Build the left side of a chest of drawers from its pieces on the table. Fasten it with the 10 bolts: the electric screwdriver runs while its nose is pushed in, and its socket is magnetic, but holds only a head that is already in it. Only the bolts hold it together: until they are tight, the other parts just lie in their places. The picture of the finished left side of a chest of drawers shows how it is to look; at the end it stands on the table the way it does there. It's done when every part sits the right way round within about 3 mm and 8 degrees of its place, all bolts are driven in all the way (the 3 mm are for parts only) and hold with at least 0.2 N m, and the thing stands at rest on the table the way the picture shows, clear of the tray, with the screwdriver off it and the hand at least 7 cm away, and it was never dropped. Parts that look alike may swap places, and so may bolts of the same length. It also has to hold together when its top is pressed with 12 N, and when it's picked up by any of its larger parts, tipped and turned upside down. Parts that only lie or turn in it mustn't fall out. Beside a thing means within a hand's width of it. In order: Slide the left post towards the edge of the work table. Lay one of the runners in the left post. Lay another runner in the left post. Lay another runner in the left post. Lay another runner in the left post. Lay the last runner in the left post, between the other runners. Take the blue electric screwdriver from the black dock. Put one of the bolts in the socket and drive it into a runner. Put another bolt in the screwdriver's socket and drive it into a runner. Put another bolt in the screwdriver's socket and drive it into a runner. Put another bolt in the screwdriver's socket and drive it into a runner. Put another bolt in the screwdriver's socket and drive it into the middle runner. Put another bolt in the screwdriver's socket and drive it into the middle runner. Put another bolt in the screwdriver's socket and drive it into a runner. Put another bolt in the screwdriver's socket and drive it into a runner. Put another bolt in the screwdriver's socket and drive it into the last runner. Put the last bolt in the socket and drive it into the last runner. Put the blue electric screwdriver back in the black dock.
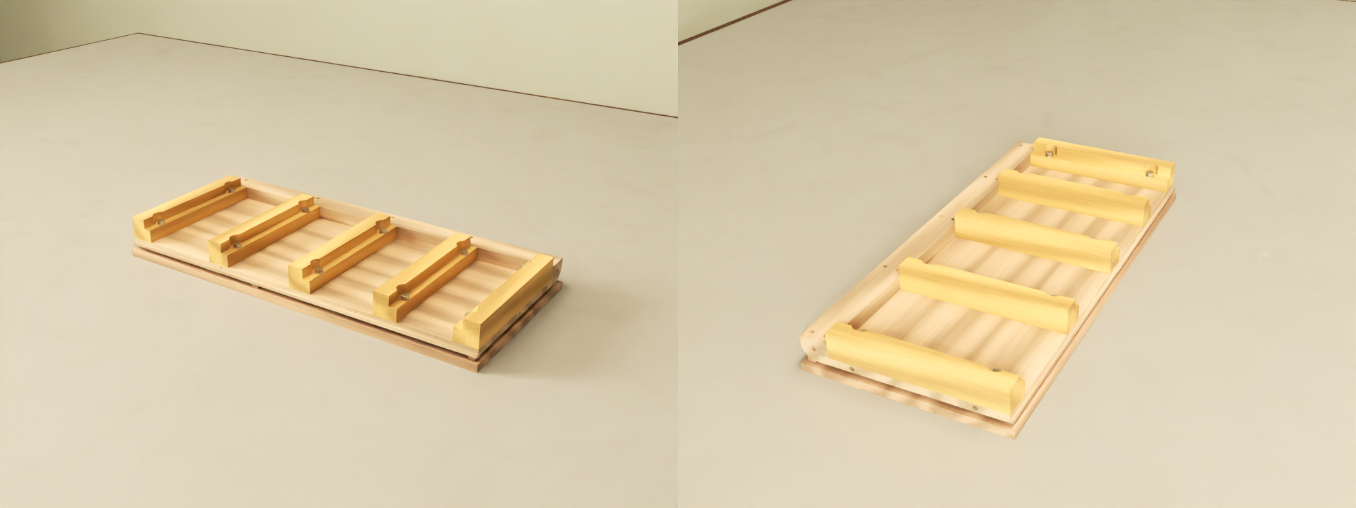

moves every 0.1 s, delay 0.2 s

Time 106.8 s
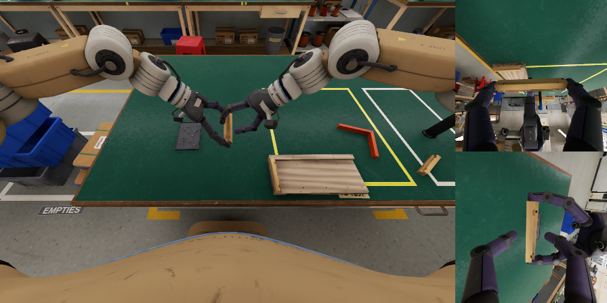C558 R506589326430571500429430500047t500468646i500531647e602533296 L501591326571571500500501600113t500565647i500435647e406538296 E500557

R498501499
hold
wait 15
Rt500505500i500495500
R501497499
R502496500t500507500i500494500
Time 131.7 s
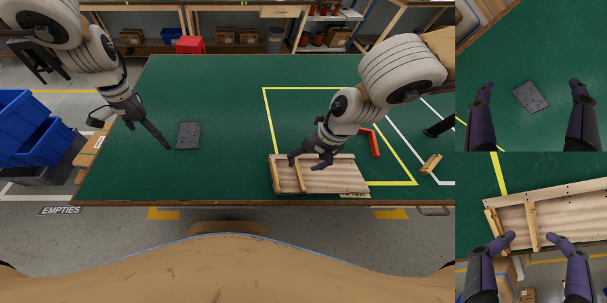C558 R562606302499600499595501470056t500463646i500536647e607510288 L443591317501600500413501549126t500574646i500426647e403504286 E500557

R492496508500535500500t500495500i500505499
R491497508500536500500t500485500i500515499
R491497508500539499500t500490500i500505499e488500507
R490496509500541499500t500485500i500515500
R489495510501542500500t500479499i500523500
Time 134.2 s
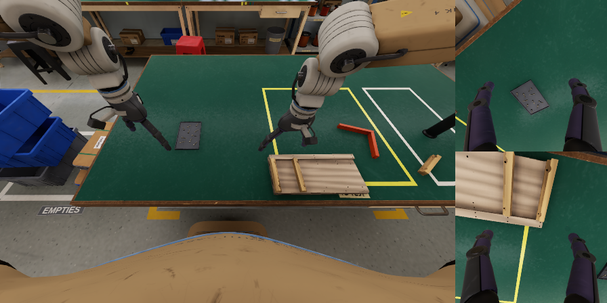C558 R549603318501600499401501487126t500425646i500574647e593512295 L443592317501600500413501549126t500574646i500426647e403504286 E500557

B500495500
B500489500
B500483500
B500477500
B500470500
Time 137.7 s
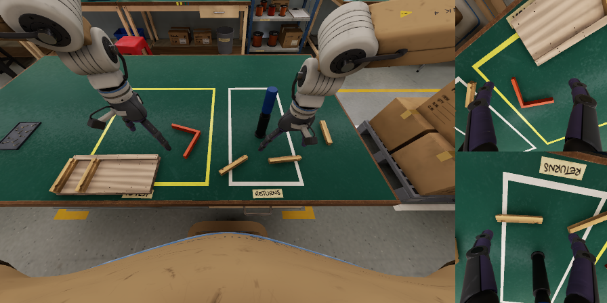C558 R549603318501600499401500487126t500425646i500574647e593512295 L443592317501600500413500549126t500574646i500426647e402504286 E500557

hold
hold
hold
hold
hold
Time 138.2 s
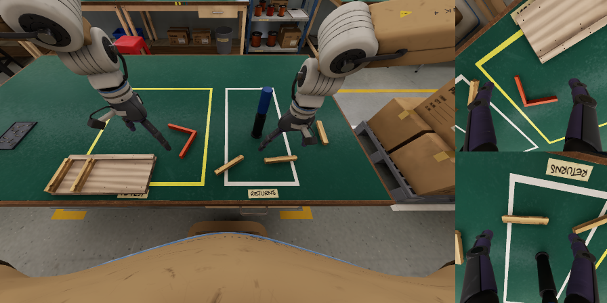C558 R549603318501600499401501487126t500425646i500574647e593512295 L443592317501600500413501549126t500574646i500426647e403504286 E500557

hold
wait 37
R501500499
R502503498
R504508498
R505513498
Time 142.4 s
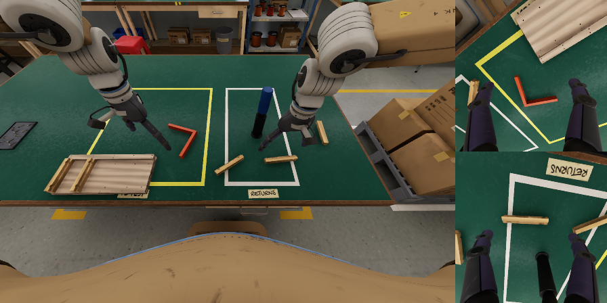C558 R549604318501600499401501487126t500425646i500574647e593513295 L443592317501600500413501549126t500574646i500426647e403504286 E500557

R506518498
R507522498
R507523498
R506523498
R504520498
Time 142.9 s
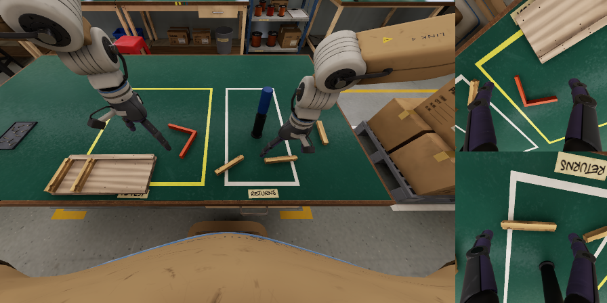C558 R552614317501600499401501487126t500425646i500574647e595520296 L443592317501600500413501549126t500574646i500426647e403504286 E500557

R501514498
R500509498
R500505499
R500502499
R500500499
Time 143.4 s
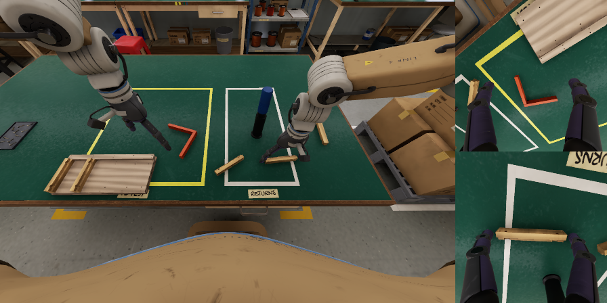C558 R553622317501600499401501487126t500425646i500574647e595525297 L443592317501600500413501549126t500574646i500426647e403504286 E500557

hold
Rt500506500i500494500
Rt500512500i500488500
Ri500489500
Rt500503500i500499500
Rt500504502i500489503
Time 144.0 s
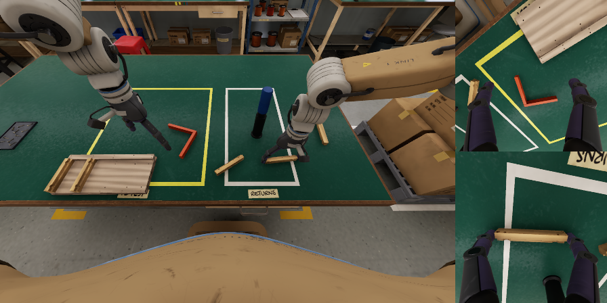C558 R553622317501600499401501487116t500434646i500566646e595526297 L443592317501600500413501549126t500574646i500426647e403504286 E500557

Rt500511504i500477505
Rt500516503i500472504
Rt500517503i500475503
Rt500520502i500473502
Rt500519502
hold
Ri500472502
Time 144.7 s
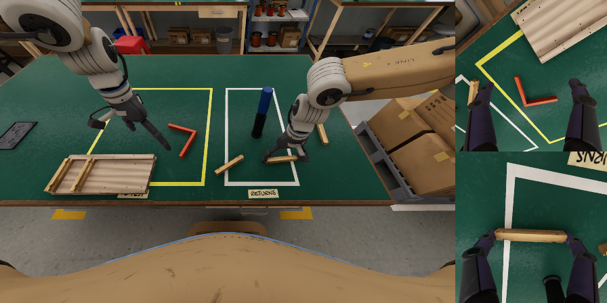C558 R553622317501600499401501487113t500435647i500564647e595525297 L443592317501600500413501549126t500574646i500426647e403504286 E500557

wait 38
Lt500499500i500502500
R501495499 L502498499500499499500t500495501i500508502
R500491499500500501500 L505497500500498497500t500493502i500510503
R497486497500498502500 L508496501500497495500t500492502i500513503
R492482496500495502500 L511495501500495493500t500496501i500506501
R485478494500491504500e499485497 L514493502499493490500t500495501i500507501
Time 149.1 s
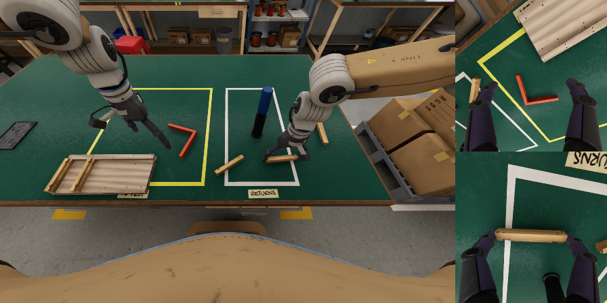C558 R553619317499600499401499486113t500435647i500564647e596524297 L445591318505600500412504547115t500567648i500436650e402505286 E500557

R479476491501487507500 L516493503499492488500t500499500i500501500
R472478489502482510500 L518492504499492487500t500496500i500505500
R467480488502478512500 L520491503498492487500t500499499i500501499
R464483490503476513500 L521493503498492487500t500495500i500506500
R463485493505476514500 L520493503498492487500t500498499i500502499
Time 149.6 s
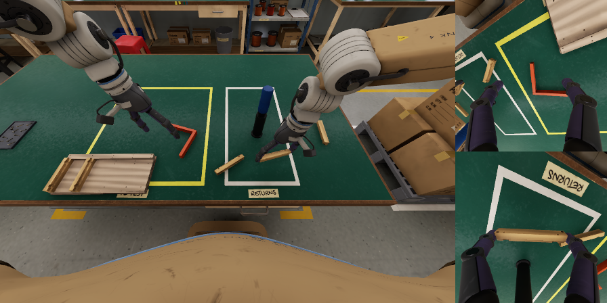C558 R540607312485599500410486459113t500435647i500564647e597517295 L455587320526597500409524533102t500562649i500443650e397508285 E500557

R463485497507476515500i500473502 L520492503497492487500t500494499i500506499
R464484502508475515500e500502501 L520491504497492487500t500497499i500502499e495509501
R464484510510475515500 L520491504496493487500t500494500i500507499
R465485515511477515500 L519492503496493487500t500496500i500503499
R466485517513477515500 L519493503496493486500t500493500i500507499
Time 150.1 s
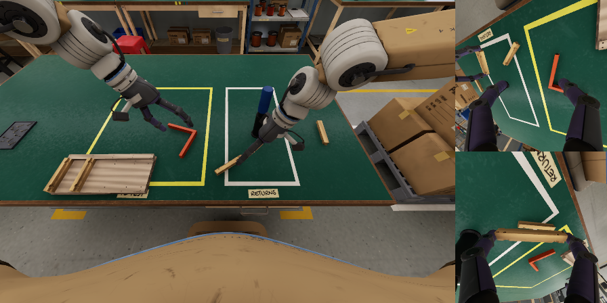C558 R519600313460591500445475421113t500435647i500565647e597518296 L467583322548588500414547518089t500555647i500449649e393514285 E500557

R468485516514478514500 L519493503496493487500t500495499i500504499
R468485515514479514500 L520495502495494488500t500492499i500509499
R470487514514482514500 L520499501496495490500i500505499
R475490512513486512500 L521503501497496492500t500491499i500510498
R481493510510489509500 L520507501498497494500i500506499
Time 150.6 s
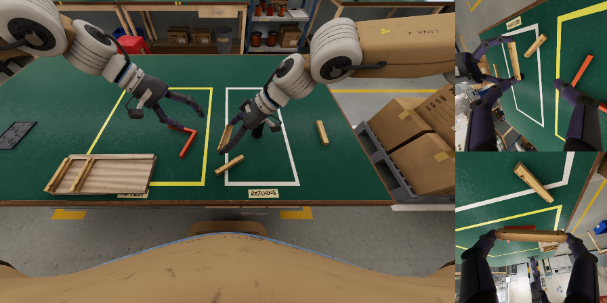C558 R500592322437578499487489402113t500435647i500565647e593523298 L478581324566575500425566503069t500545647i500459647e391522286 E500557

R487494507507493506500e492503503 L519511500498498496500t500489498i500512498
R492496503505496504500 L518514499t500489498i500512498
R496497501 L516513499t500489499i500512498
L512511498t500491499i500510498
L508505499t500503502i500494502
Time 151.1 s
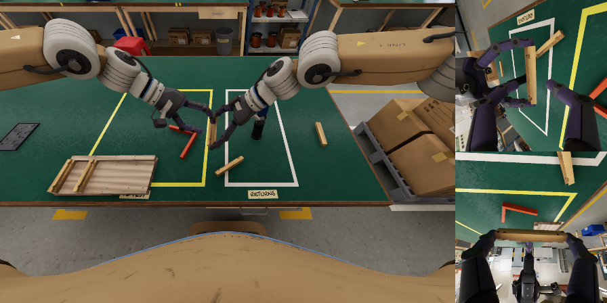C558 R493592326430571500500500400113t500435647i500565647e590527299 L488590325570571499429570499039t500530644i500474645e396530291 E500557

L505503498
hold
L501499499t500502500
hold
Li500499500
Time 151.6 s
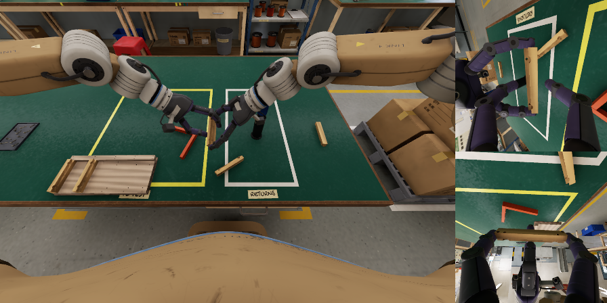C558 R493592326430571500500500400113t500435647i500565647e590527299 L490592325570571500429570499048t500533646i500468646e397531292 E500557

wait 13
L500499499500500499500t500495500i500505500
L500500498500500498500
L500501498500499498500t500495500i500505500
Lt500495500i500505500
L501499498t500499500i500501500
Lt500496499i500506499
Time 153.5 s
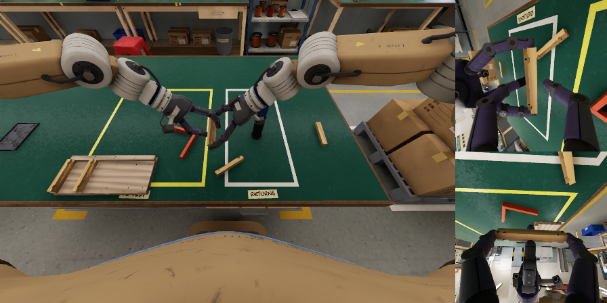C558 R493592326430571500500500400113t500435647i500565647e590527299 L490592325572569500431572498038t500527646i500473646e396532291 E500557

Lt500492498i500511497
Lt500490497i500515496
Lt500491498i500512497
Lt500494499i500508498
hold
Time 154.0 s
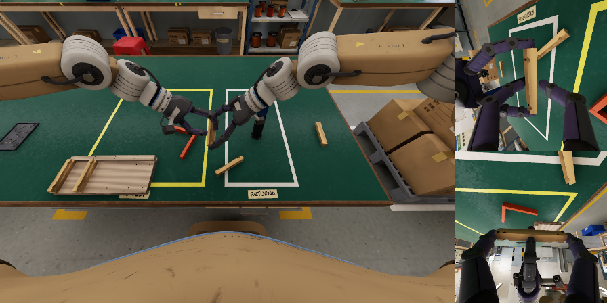C558 R493592326430571500500500400113t500435647i500565647e590527299 L490592325572569500431572498016t500518644i500485644e396532291 E500557

Lt500495499i500508498
Lt500494498i500510497
hold
Lt500493498
Li500510496
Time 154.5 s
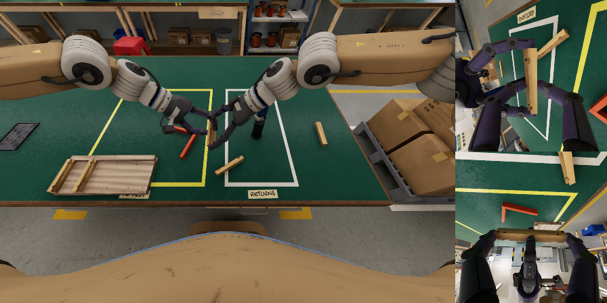C558 R493592326430571500500500400113t500435647i500565647e590527299 L490592325572569500431572498014t500516644i500485645e396532291 E500557

hold
Li500511496
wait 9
Rt500511502i500483503
Rt500502501i500497501
Rt500498500i500502500
Rt500496500i500504500
Rt500492500i500506500
Ri500506500
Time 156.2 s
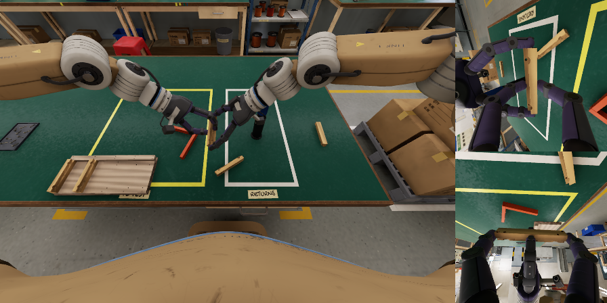C558 R493592326430571500500500400119t500432647i500568647e590527299 L490592325572569500431572498014t500516645i500486645e396532291 E500557

Rt500496499
hold
hold
hold
Li500511497
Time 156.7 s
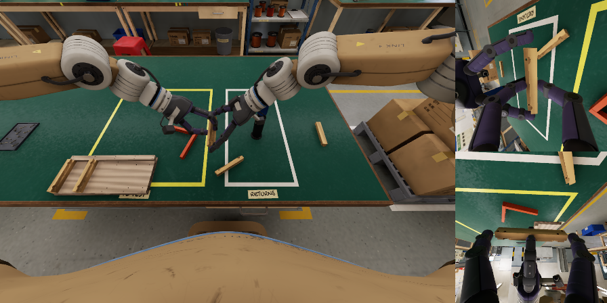C558 R493592326430571500500500400126t500425646i500574647e590527299 L490592325572569500431572498014t500516645i500486645e396532291 E500557

hold
Lt500492497
hold
Li500512495
hold
hold
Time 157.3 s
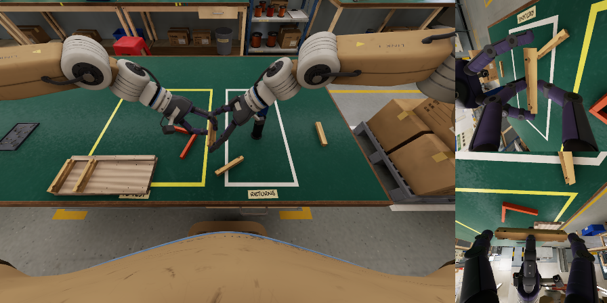C558 R493592326430571500500500400126t500425646i500574647e590527299 L490592325572569500431572498014t500516645i500486646e396532291 E500557

hold
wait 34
R502497499 L500498499
R505494499 L498497499
R510490498 L496495499501501500500
R516486496 L493493498502502500500
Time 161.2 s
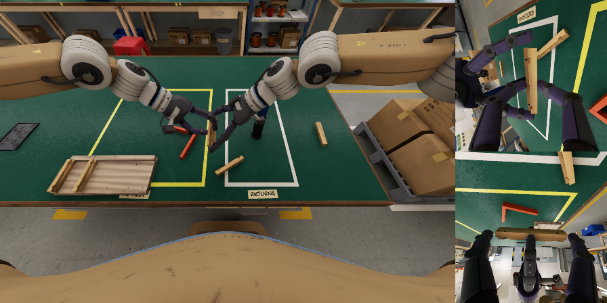C558 R493591326430571500500500400126t500425646i500574647e591526299 L490592325572569500431572498014t500516645i500486645e396532291 E500557

R522484491500500499500 L490493497504504501500
R527484484500500498500 L488494495508508503500
R531488477500499498500 L486496494512513505500
R533494473500499497500 L484499493514517506500t500492498
R535499473499500495500 L484502491517521507500
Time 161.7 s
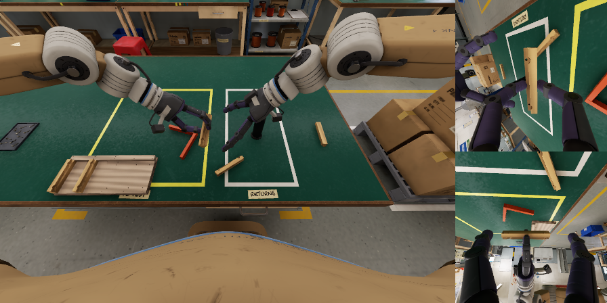C558 R506584319431573501500500400126t500425646i500574647e604521293 L484590323569572500429568516014t500516645i500486645e392529289 E500557

R536503477499500493500 L484504491519523507500
R538505485499500492500e519490484 L484505491518524507500
R542506494499500491500 L483505490518525508500e502486498
R546507502499500490500 L484505490517526508500
R548507507499500489500 L484505490517527507500
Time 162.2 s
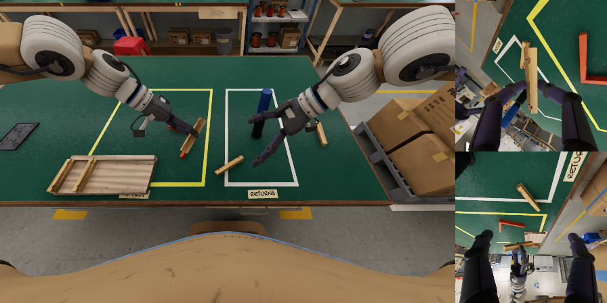C558 R527586310440580501499500400126t500425646i500574647e617517284 L474593319559581498439546565014t500516646i500486645e391522286 E500557

R549509510499500488500 L484505490516528507500
R549510512499500487500 L483505489516528508500
R548510513499501488500 L484505489514528508500
R548510514500501488500 L483505489514528507500e503488498
R548510517500500488500 L483505489513529507500
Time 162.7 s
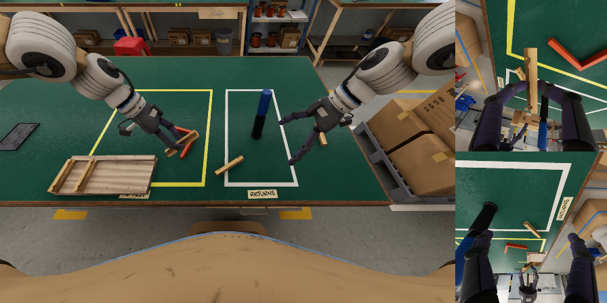C558 R553592316457590500498499400126t500425646i500574647e622515279 L464597314546589496479515597014t500516646i500486645e391517285 E500557

R546510520500500488500 L483505490512529507500
R543510523500501488500 L483506490511529507500
R540508527501501488500 L483506490511530507500
R538508530501501489500 L483505490510530507500
R538509532500501489500 L483505489509530507500
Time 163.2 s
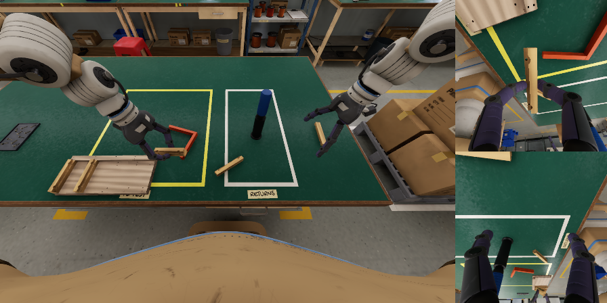C558 R577598328476597500497499400126t500425646i500574647e619513281 L454601310532595496533493594014t500516646i500486645e391513283 E500557

R537509534500500489500e471512524 L483505490508531508500e506491499
R535509532501500489500 L483505490507531508500
R530508528501501490500 L484505490506530507500e501501501
R525506524501501492500 L484504489506530507500
R520505518501500493500 L483505489505531507500t500491497
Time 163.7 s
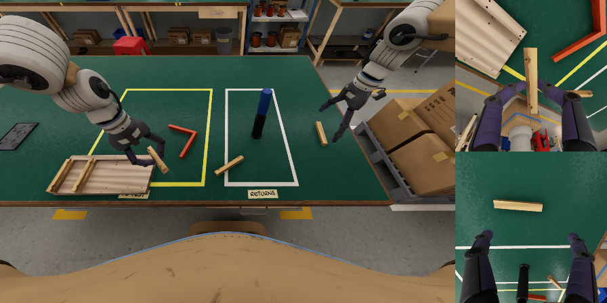C558 R597602345493600499495499400126t500425646i500574647e605517292 L445604305516599496580489559014t500516646i500486645e391509282 E500557

R514502512501500495500e476517513 L484506491504530507500
R507500507501500497500 L486509492503526507500
L489513493501521506500e502512508
R500499499 L492515494501516504500
L495516496501510502500
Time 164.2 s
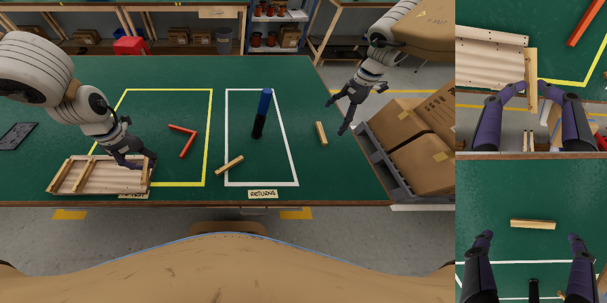C558 R604604352500600500495500400126t500425646i500574647e595523297 L437609301502600498599498511013t500516646i500486645e392511283 E500557

L498513497500505501500
L499510498
L500506498
hold
hold
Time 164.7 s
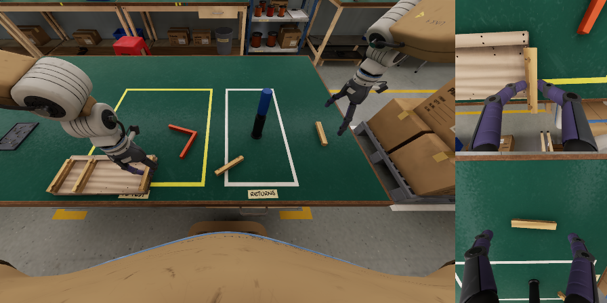C558 R604604352500600500495500400126t500425646i500574647e596523297 L435616300500600498600500501013t500516646i500486645e393516286 E500557

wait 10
Lt500491496
hold
hold
Li500512496
hold
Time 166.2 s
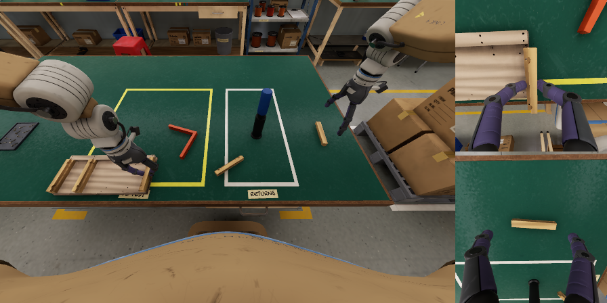C558 R604604352500600500495500400126t500425646i500574647e596523297 L435616300500600498600500501013t500516645i500486645e393516286 E500557

Lt500492497
hold
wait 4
L499499499
L498501500
L496503501501500499500
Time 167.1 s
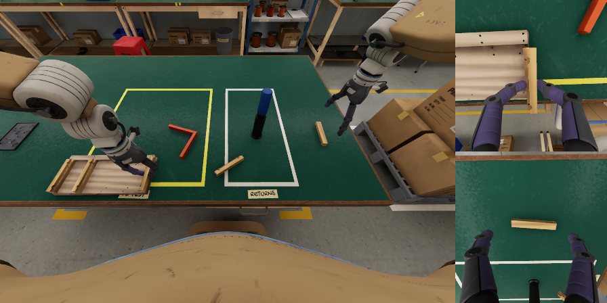C558 R604604352500600500495500400126t500425646i500574647e596523297 L435616300500600498600500501014t500516645i500485646e393516286 E500557

L494505501e491510497
L493506500500500499500
L495507501500499499500e493513499
L497506501
L499504500
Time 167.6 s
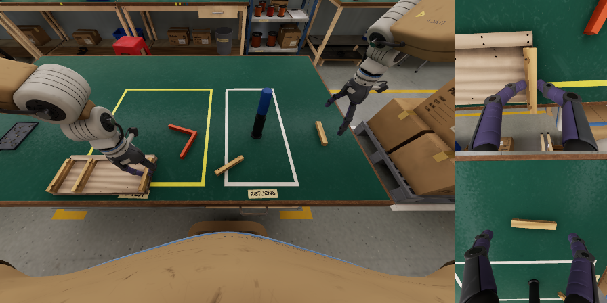C558 R604604352500600500495500400126t500425646i500574647e596522297 L433619301502600498600498501014t500516645i500485646e389520284 E500557

L500502500i500513495
hold
hold
hold
hold
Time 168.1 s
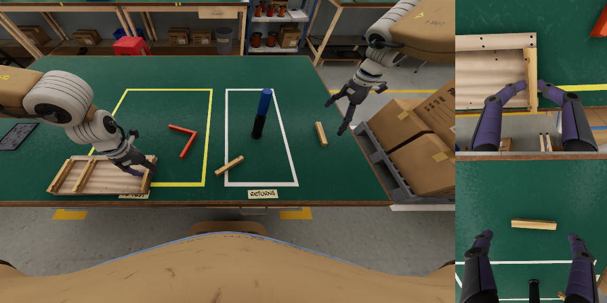C558 R604604352500600500495500400126t500425646i500574647e596523297 L432621301502600499600498502014t500516645i500485646e389522285 E500557

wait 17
Lt500494498i500510496
Lt500498499i500503499
Lt500501500i500499500
Lt500503500i500497500
L500497499t500501500i500499500
L500495499t500502500i500498500
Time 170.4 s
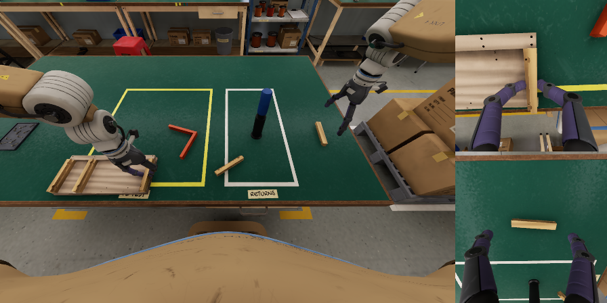C558 R604604352500600500495500400126t500425646i500574647e596523297 L432621301502600499600498502017t500518645i500483646e389522285 E500557

L501495498t500506500i500494500
L501495498i500493500
L500495499t500506500i500494500
L499496499i500495501
L499497499
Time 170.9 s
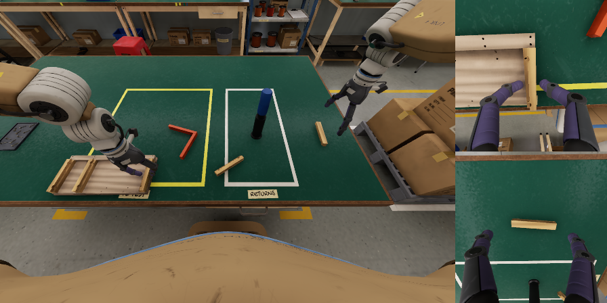C558 R604604352500600500495500400126t500425646i500574647e596523297 L433619301502600499600498502031t500524646i500477646e389521284 E500557

hold
L500498499
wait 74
R500500497
R500503497
R499507497
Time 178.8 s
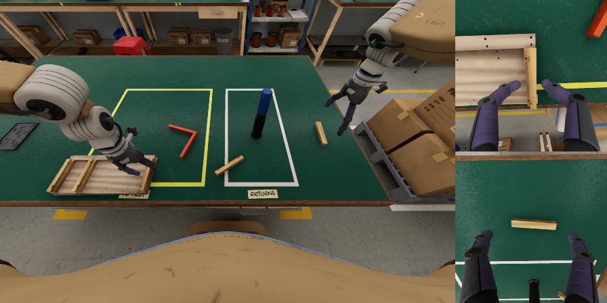C558 R604604352500600500495500400126t500425646i500574647e596523297 L432618301502600499600498502035t500526646i500474647e388520284 E500557

R498512496501501500500
R497517495501502500500
R498520494
R498522495500501500500e499520503
R498523495
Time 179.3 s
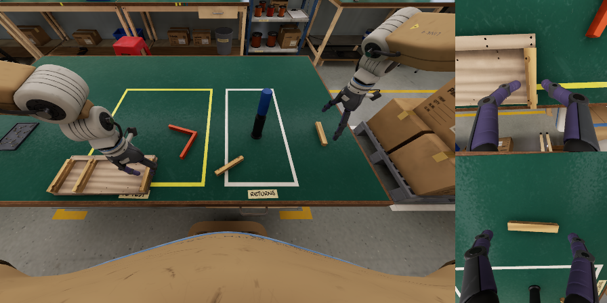C558 R603613351500600500493500400126t500425646i500574647e599527297 L432618301502600499600498502035t500526646i500474647e388520284 E500557

R498521496500501500500
R499515497
R499511497
R499506498
R500503498
